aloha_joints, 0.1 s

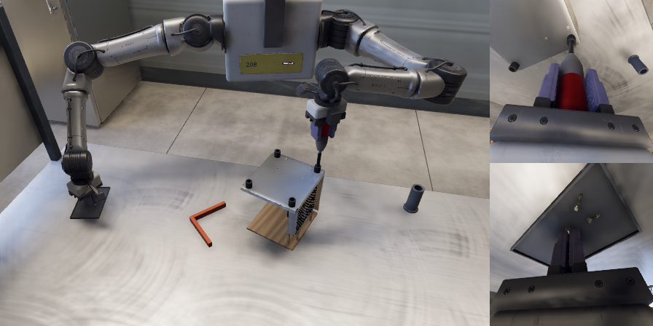R joints 33 83 -78 84 83 -48 131, 312 -636 16, -4 -6 -100, 81 -59 0, 2. L joints 84 36 -79 124 90 -99 107, 406 112 328, 0 0 -100, -33 95 0, 34. Torso joints 382. Base. Camera 1281 -154 960, -77 4 -64, 6 100 -1
[1.463, 0.632, -1.380, 2.165, 1.563, -1.726, 1.861, 0.36, 0.583, 1.445, -1.365, 1.472, 1.447, -0.837, 2.281, 0.02, 0.382, 0.000, 0.000, 0.000]

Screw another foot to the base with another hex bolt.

[1.457, 0.631, -1.385, 2.167, 1.551, -1.721, 1.862, 0.00, 0.594, 1.469, -1.351, 1.508, 1.466, -0.861, 2.273, 0.00, 0.382, 0.000, 0.000, 0.000]
